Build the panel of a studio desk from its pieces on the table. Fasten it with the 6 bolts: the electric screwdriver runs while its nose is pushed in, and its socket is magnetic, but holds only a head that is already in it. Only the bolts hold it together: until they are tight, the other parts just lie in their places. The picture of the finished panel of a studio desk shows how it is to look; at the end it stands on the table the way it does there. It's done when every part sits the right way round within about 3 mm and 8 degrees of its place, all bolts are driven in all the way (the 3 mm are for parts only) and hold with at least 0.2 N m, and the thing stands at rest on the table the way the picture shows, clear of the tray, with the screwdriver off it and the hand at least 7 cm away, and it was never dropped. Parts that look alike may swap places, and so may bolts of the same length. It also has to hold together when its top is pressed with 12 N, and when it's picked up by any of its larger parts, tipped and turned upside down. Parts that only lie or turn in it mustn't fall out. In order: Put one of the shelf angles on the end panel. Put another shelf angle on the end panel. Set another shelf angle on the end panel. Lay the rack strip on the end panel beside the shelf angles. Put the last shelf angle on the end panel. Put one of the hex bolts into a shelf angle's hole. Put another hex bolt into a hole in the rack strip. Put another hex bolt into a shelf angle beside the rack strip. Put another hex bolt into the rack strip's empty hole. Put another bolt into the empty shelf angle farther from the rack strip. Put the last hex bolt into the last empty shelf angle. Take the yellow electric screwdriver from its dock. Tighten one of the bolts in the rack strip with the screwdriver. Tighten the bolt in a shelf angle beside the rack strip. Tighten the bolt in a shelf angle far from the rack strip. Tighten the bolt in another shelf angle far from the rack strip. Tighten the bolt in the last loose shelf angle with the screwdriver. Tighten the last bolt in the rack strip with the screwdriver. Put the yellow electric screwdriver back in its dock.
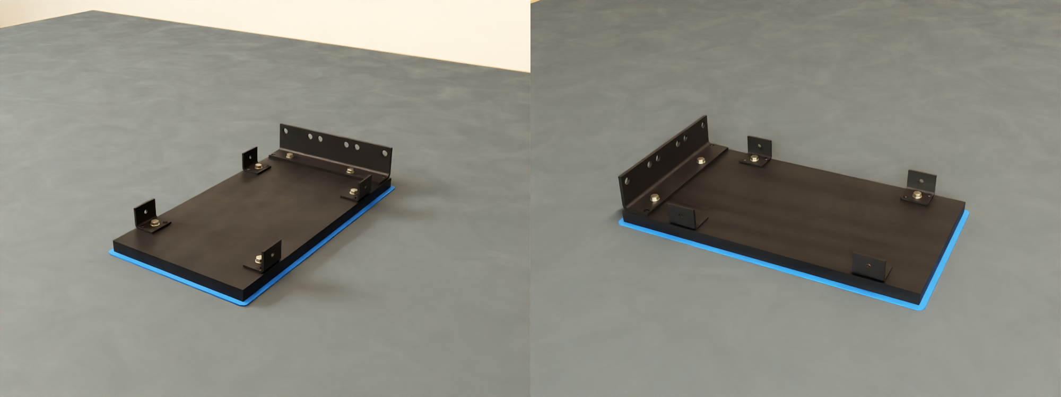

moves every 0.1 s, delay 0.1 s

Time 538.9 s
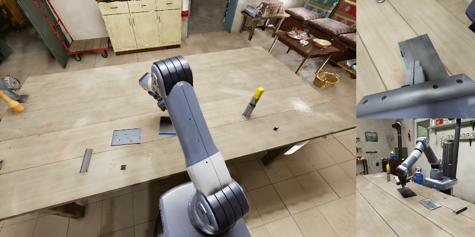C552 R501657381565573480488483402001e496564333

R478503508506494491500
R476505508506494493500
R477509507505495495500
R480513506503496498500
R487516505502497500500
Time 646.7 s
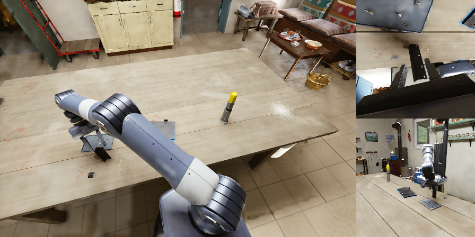C552 R414653326535581452581500559045e462578312

R496479516504503505500
R496478520506505506503
R495476523508507507500
R495477524509509507494
R495475526511511507500
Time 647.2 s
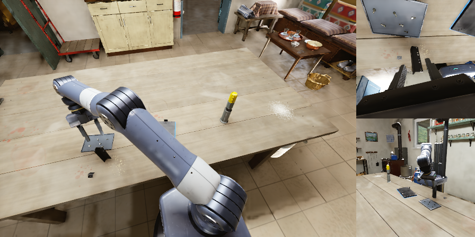C552 R411642335523587457585503552048e466573313

R495473528512513507496
R493471529514516508500
R492470530514518509497
R492467532514519510500
R494467533514520510497
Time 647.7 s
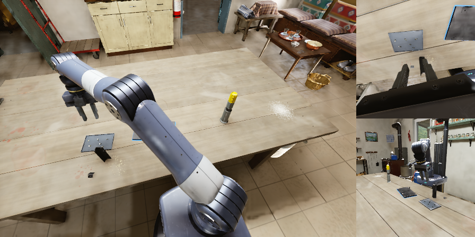C552 R406628351500597476596507528036e473563313

R500466534513521510500
R506467534511522510497
R512471533510522509500
R519476531509523508496
R529483526507523507500
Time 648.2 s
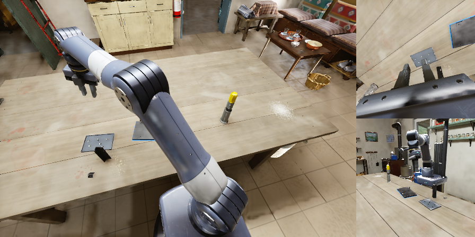C552 R407611370478598503597522491030e483553312

R537489521505523506497
R543495515504523505500
R546499507503522504496
R546501496502520504500
R545501486502519504497
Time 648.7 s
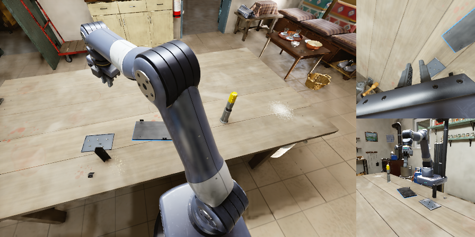C552 R424606380473594521584534457019e499540305

R538502473502516504500
R533503465501513504500
R528502462500509504500
R525502463500506503497
R522502465
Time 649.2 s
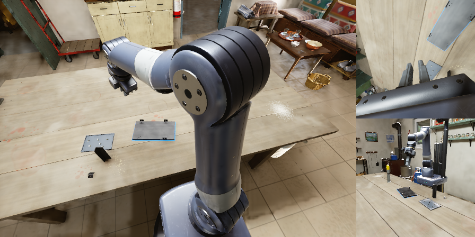C552 R446608366473591533563542435016e516529287

R519503466
R516504468
R510505474498499500500
R501510482497498500500
R494515489495498500500
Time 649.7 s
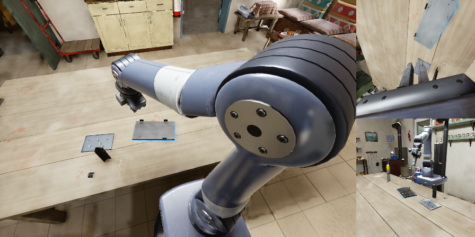C552 R455609350473590533561543433013e527526273

R488519488492500503500
R485521486490503507500
R483523484487507512500
R481525482484510515500
R479525483484512516500
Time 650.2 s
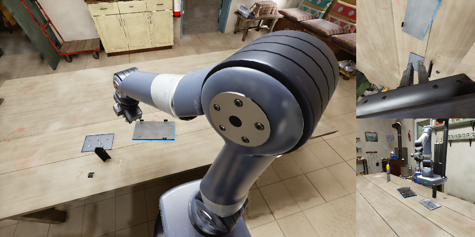C552 R448620341464591519554537425013e523527278

R479525483484514515500
R479523483484516514500
R478523483484517513500
R478523484484517511500
R480524484485516509500
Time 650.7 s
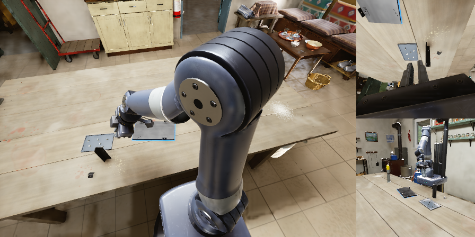C552 R438633333446584506526524406013e515529285

R483524485488514506500
R485522487491510503500
R485520489493505500500
R486518491
R488515494498500500500
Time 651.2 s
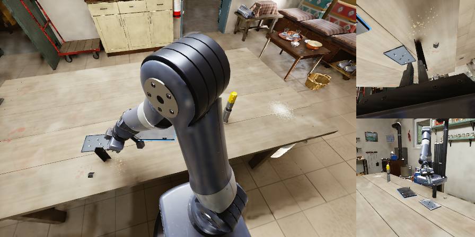C552 R426647324438579502499501400013e503534291

R492511497
hold
hold
hold
hold
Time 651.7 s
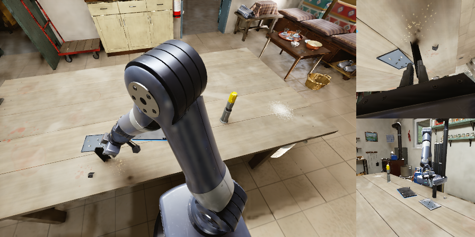C552 R422652323438579500499500400013e498536294

hold
hold
R501500500
hold
hold
R501499500
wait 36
R500501500500499500500
R499503500
R498505501
R496507501500499500500
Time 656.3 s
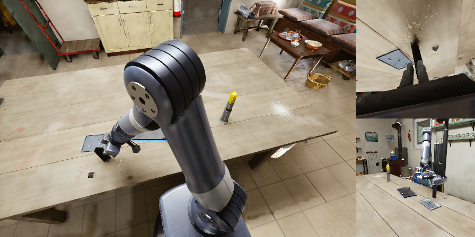C552 R422652323438579500500500400013e497537294

R493509501
R493508500
R494507500
R495505501
R497504500
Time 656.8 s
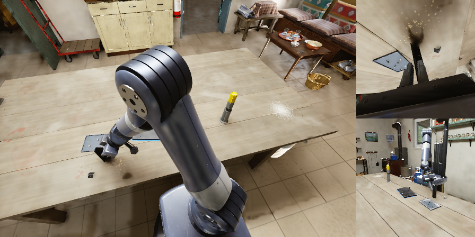C552 R419657323438579499501500400013e492540297

R499503500
R500501500
R500500500
hold
hold
hold
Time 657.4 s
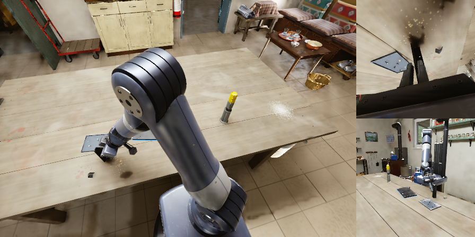C552 R417659323438579499501500400013e491541298

hold
hold
hold
hold
hold
R501500500500500500487
hold
R501499500
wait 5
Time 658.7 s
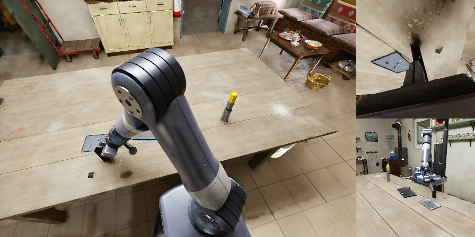C552 R417659323439579499501500400002e490541298

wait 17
R501496500
R501490500
R505484502500501501500
R512480506500504501500
R520481511497506501500
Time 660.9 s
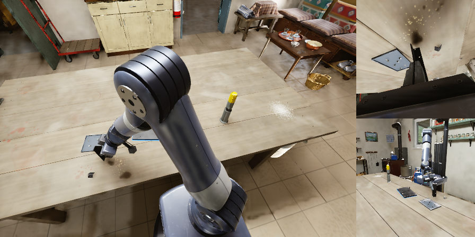C552 R418655324438579500500500400002e493539296

R525486514493508501500
R527492515489509500500
R529496516485510499500
R531498516482512498500
R531499515479512497500
